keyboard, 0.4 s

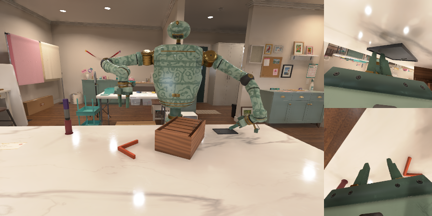R -242 230 1036, 0 100 0, 90 0 -44, 48. L 513 392 1117, -56 61 56, -71 0 -71, 10. Base. Camera 417, 1 23 97, 100 -2 0

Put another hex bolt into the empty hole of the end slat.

L> f6 w1
